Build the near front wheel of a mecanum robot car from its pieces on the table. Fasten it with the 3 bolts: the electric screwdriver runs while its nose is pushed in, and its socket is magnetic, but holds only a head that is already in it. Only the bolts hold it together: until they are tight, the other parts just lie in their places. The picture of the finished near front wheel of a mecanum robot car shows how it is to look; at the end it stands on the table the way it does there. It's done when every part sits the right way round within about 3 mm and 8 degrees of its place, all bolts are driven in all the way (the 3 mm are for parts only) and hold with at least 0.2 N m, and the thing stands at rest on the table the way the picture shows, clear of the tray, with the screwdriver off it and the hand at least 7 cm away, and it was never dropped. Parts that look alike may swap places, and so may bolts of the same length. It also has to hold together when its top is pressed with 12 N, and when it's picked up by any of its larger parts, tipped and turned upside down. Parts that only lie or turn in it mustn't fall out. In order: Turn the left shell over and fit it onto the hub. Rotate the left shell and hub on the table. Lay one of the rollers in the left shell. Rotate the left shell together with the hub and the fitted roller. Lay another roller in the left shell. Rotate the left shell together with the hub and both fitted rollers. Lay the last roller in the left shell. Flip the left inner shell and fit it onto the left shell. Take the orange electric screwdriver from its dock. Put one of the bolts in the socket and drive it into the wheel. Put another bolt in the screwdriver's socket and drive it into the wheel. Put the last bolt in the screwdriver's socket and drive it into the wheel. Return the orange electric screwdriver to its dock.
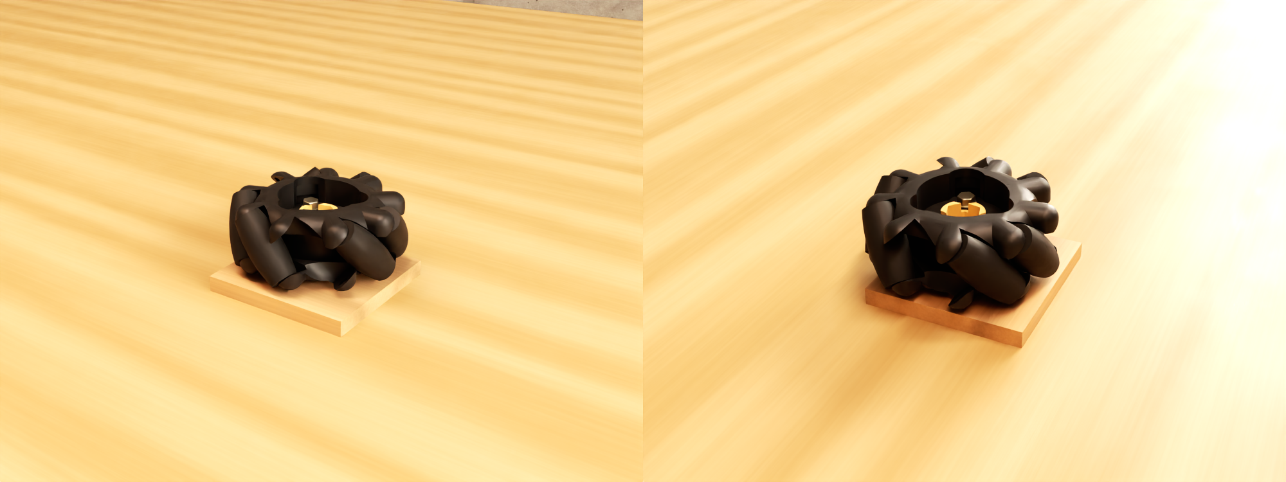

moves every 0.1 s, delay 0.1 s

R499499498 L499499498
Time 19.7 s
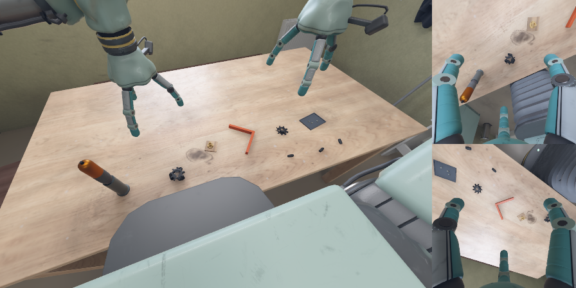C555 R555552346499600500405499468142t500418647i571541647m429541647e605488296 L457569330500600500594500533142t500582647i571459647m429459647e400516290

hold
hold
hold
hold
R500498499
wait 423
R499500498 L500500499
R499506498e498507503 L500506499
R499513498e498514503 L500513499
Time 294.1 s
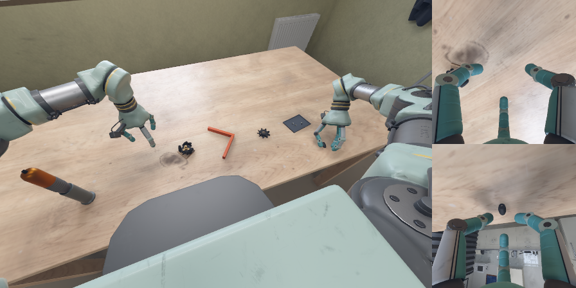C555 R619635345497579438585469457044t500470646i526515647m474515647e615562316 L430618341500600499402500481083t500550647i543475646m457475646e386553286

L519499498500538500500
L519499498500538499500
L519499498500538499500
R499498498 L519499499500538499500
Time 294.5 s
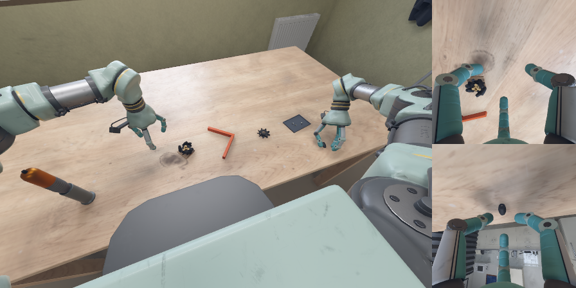C555 R619635345497579438585469457044t500470646i526515647m474515647e615562316 L436618341500600499403500524083t500550647i543475646m457475646e389550289

L518499499501538500500
L519500499501538500500
L519500498500538500500
L519501498500538500500
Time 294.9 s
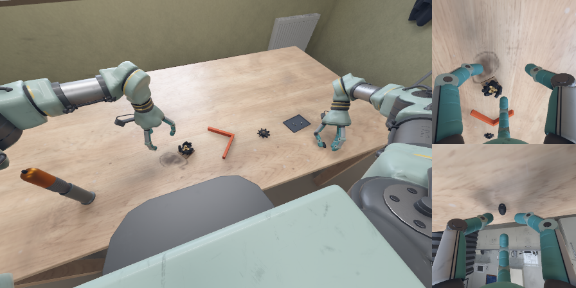C555 R619635345497579438585469457044t500470646i526515647m474515647e615562316 L442619341499600499423500564083t500550647i543475646m457475646e393548292

L518502498500538500500
L518503498500538500500
L518503498500538500500
L518503498500538500500
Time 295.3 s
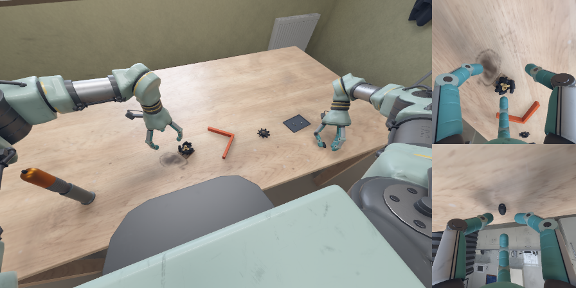C555 R619635345497579438585469457044t500470646i526515647m474515647e615562316 L449620341499600499457500590083t500550647i543475646m457475646e397547295

L518503498500538500500
L518504498500538499500
L518504499500538499500
L517505499500538500500
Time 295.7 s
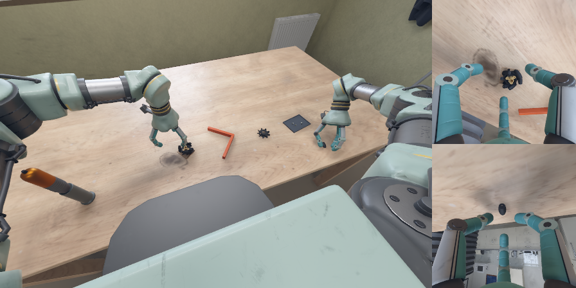C555 R619635345497579438585469457044t500470646i526515647m474515647e615562316 L455621341499600499500501600083t500550647i543475646m457475646e402546297

L518505498500538500500
L518506498501538500500
L517507498501536500500
L514509499500531499500
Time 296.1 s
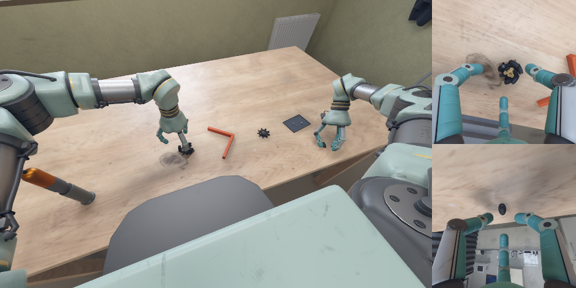C555 R619635345497579438585469457044t500470646i526515647m474515647e615562316 L461624341499600500543501590083t500550647i543475646m457475646e407545300

L511512499500523499500
L507513499500514500500
L503512498500507500500
L501507498
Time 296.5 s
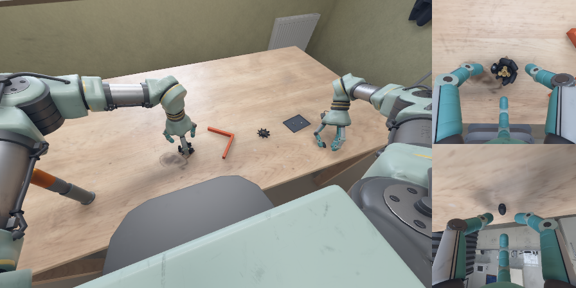C555 R619635345497579438585469457044t500470646i526515647m474515647e615562316 L464628341499600500565501576083t500550647i543475646m457475646e410547301

hold
hold
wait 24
L499501499
L499503499
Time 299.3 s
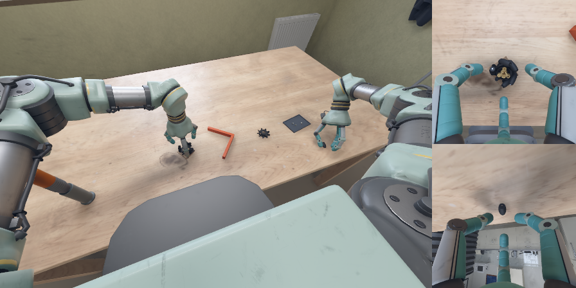C555 R619635345497579438585469457044t500470646i526515647m474515647e615562316 L465629341499600500565501576083t500550647i543475646m457475646e411548302

L499506499
L500508499
L500510498
L500510498
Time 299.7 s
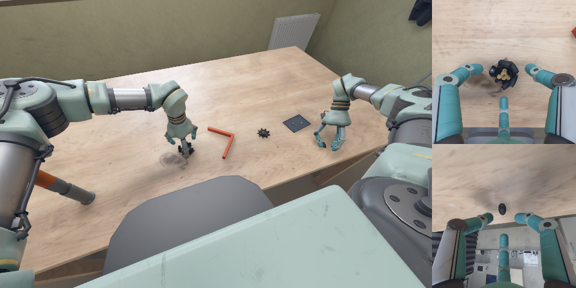C555 R619635345497579438585469457044t500470646i526515647m474515647e615562316 L465631341499600500565501576083t500550647i543475646m457475646e411549302

L499508498
L499506499
hold
hold
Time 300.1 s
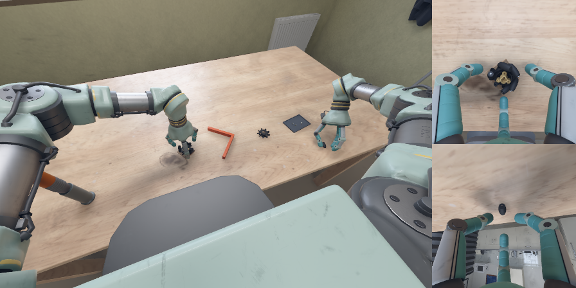C555 R619635345497579438585469457044t500470646i526515647m474515647e615562316 L465634341499600500565501576083t500550647i543475646m457475646e411552302

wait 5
L499499498
Lt500497500i497502500m503502500
Lt500488500i490506500m510506500
Lt500488500i489506500m510506500
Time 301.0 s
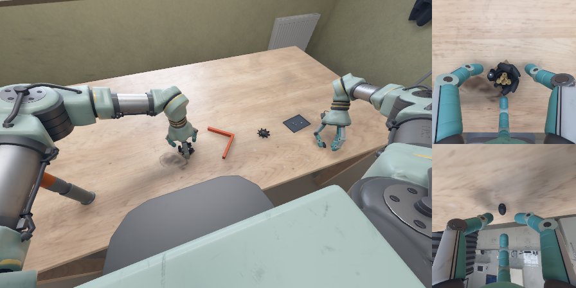C555 R619635345497579438585469457044t500470646i526515647m474515647e615562316 L464635341499600500565501576081t500548647i542476646m458476646e411552302

Lt500488500i490506500m510506500
L500498498t500493500i493504500m507504500
Lt500497499i497502499m504502499
Lt500494498i493504498m508505498
hold
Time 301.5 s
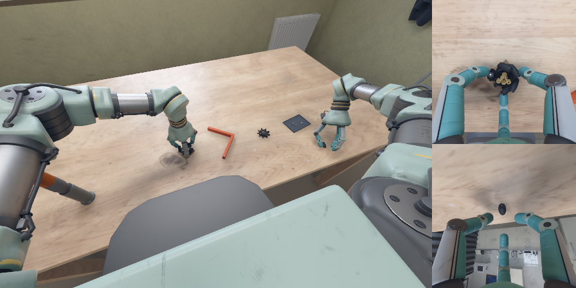C555 R619635345497579438585469457044t500470646i526515647m474515647e615562316 L465635341499600500565501576061t500538647i533481647m466480647e411552302

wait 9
L499499499500498500500
L499500499500493500500m507505498
L499500499500488500500
L500500498501482500500
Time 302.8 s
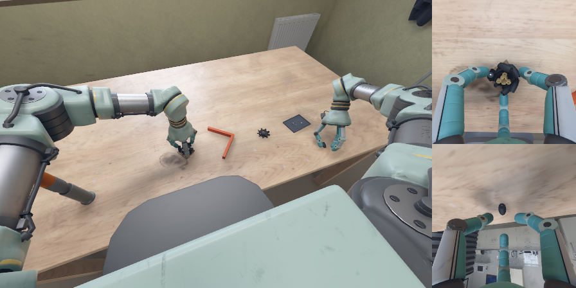C555 R619635345497579438585469457044t500470646i526515647m474515647e615562316 L465635341499600500562501578060t500538647i533481646m467480646e411552302

L500499498501477500500
L499499498500473500500
L499499499500471500500
L499499499500470500500
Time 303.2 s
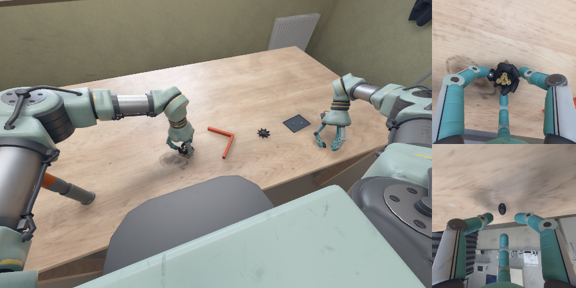C555 R619635345497579438585469457044t500470646i526515647m474515647e615562316 L464635341499600500540501592060t500538647i533481646m467480646e411553302

L500499499500470500500
L500499499500470500500i492503498
L500499499500470500500
L499499499500470500500
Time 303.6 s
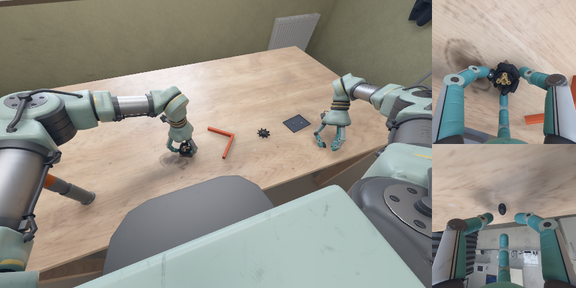C555 R619635345497579438585469457044t500470646i526515647m474515647e615562316 L465635341499600499506501600060t500538647i533481646m467480646e410555301

L499499499500470500500
L499499499501470500500
L500499498501470500500i493504498m507505498
L500499498500470500500
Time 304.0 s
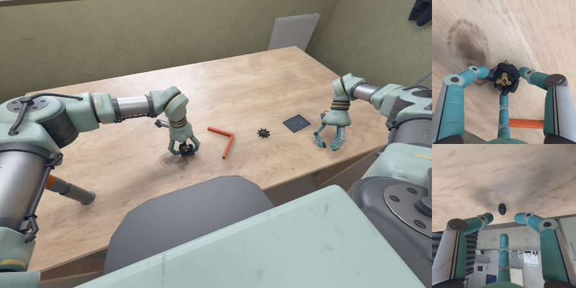C555 R619635345497579438585469457044t500470646i526515647m474515647e615562316 L465635341499600499472500596060t500538647i533481646m467481646e410557301

L500499498500470500500
L499499499500469500500
L499499499500470500500
L499499499500470500500
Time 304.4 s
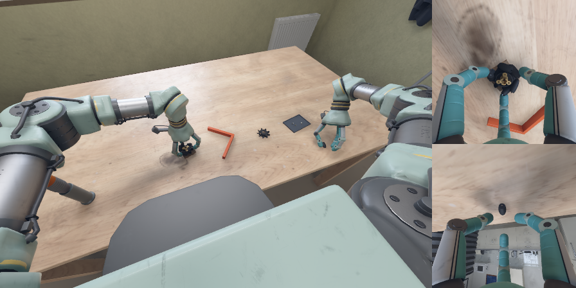C555 R619635345497579438585469457044t500470646i526515647m474515647e615562316 L465635341499600499440500580060t500538647i533481646m467481646e409560301

L500499499500470500500
L499499499500470500500
L499499499500470500500i494504499
L499499499500472500500
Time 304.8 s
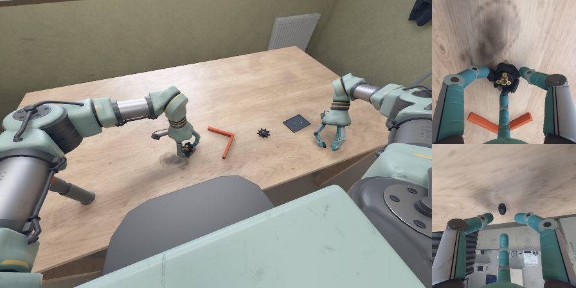C555 R619635345497579438585469457044t500470646i526515647m474515647e615562316 L465635341500600499417500555060t500538647i533481646m467481646e409562300

L500499498500474500500
L500499498500480500500
L500499498500485500500
L499499499500491500500i493503499
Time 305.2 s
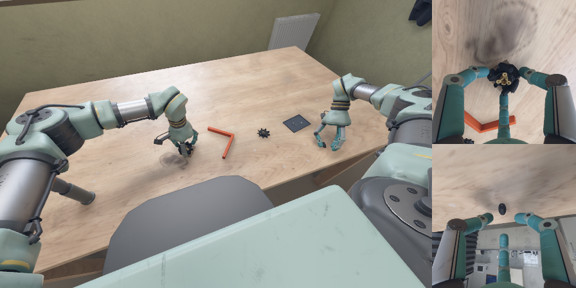C555 R619635345497579438585469457044t500470646i526515647m474515647e615562316 L465635341500600499405500530060t500538647i533482646m467481646e409564300

hold
hold
Li493504498
hold
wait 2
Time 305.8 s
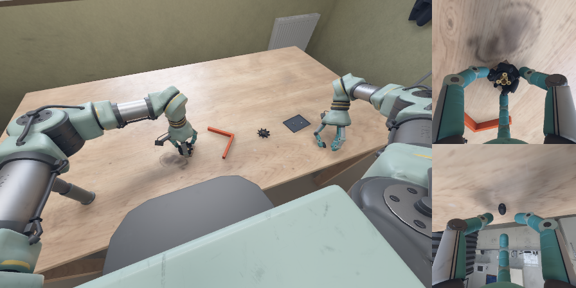C555 R619635345497579438585469457044t500470646i526515647m474515647e615562316 L465635341500600499403500524060t500538647i533481646m467481646e409565300

hold
hold
hold
hold
hold
hold
hold
hold
Lm506506499
hold
hold
hold
Lm507505498
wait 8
Lt500497499i497502499m503503499
Lt500499500i499500500m501500500
Lt500502500i501499500m499499500
Lt500503500i502499500m498499500
Lt500504500i503498500m496498500
Lt500508500i507496500m493496500
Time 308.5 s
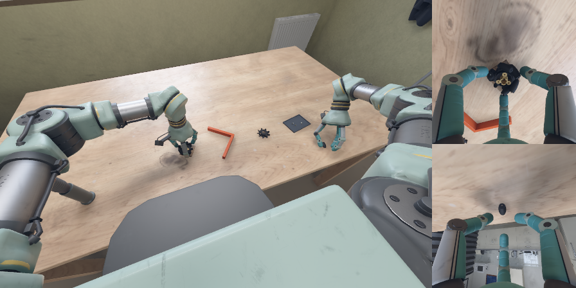C555 R619635345497579438585469457044t500470646i526515647m474515647e615562316 L465635341500600499403500524065t500540647i535480646m465480646e409565300

Lt500509500i508495500m492496500
hold
hold
hold
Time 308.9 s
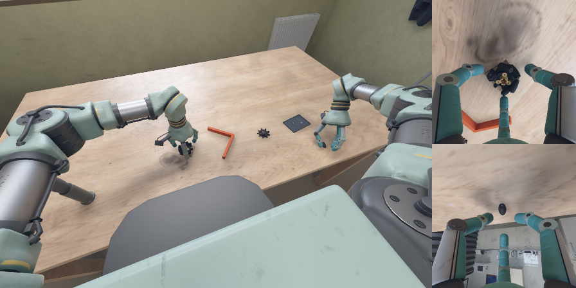C555 R619635345497579438585469457044t500470646i526515647m474515647e615562316 L465635341500600499403500524082t500549647i542476646m458476646e409565300

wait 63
R499496498 L500497499
R499491498 L500494498
R499482498 L500488498
R499472499 L499480498
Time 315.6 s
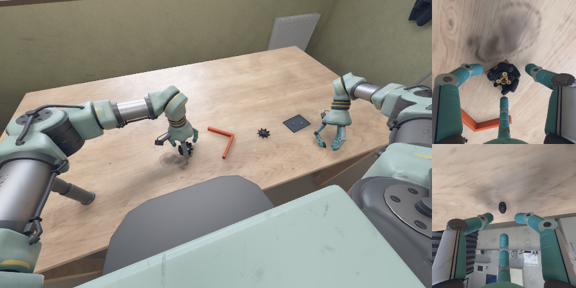C555 R619634345497579438585469457044t500470646i526515647m474515647e615561315 L465634341500600499403500524083t500550647i543475646m457476646e409564300

R499466499 L496474499500498500500
R499469499 L489470499500495500500
R499476498 L478471499500488500500
L461474498500480500500
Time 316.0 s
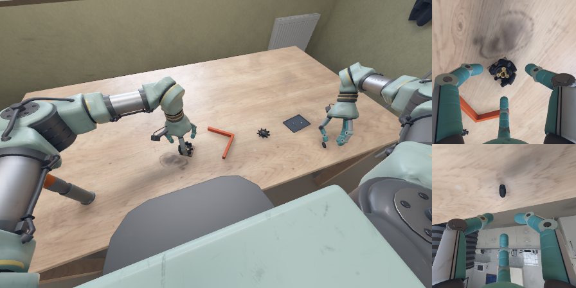C555 R619625345497579439585469457044t500470646i526515647m474515647e617556314 L463627341500600499402500521083t500550647i543475646m457475646e407560300

L447479497500472500500
L437483497500467500500
L434487496500465500500e460501473
L435491496500465500500
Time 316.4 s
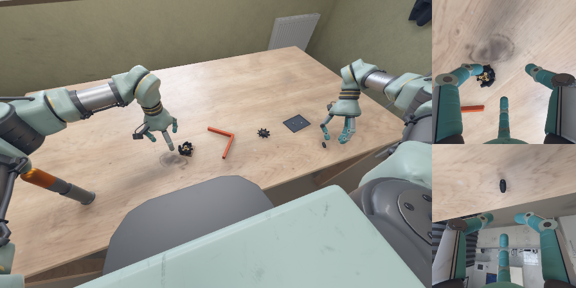C555 R619622345497579438585469457044t500470646i526515647m474515647e618555313 L446620340500600499401500490083t500550647i543475646m457476646e396556294

L440494496500468500500
L452497497500474501500
L467499497500482501500
L483499498
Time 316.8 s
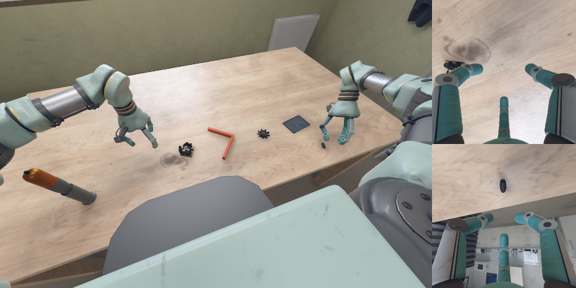C555 R620622343496579438584469456044t500470646i526515647m474515647e619554312 L429618340501600499410500457083t500550647i543475646m457476646e385556285

hold
hold
hold
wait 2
B500502500
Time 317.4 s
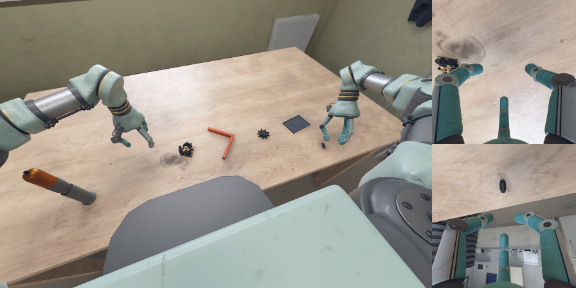C555 R620622343496579438584469456044t500470646i526515647m474515647e619554311 L426618340500600499412500452083t500550647i543475646m457476646e383557284

B500511500
B499526500
B499537500
R493493496 B499539500
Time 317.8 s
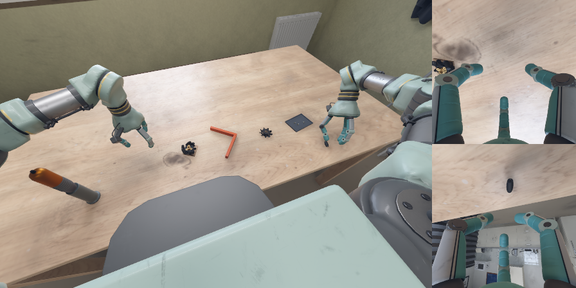C555 R620624340496578438584469455044t500470646i526515647m474515647e619554309 L425618338499600499412499453083t500550647i543475646m457476646e383557282

B499530500
hold
hold
hold
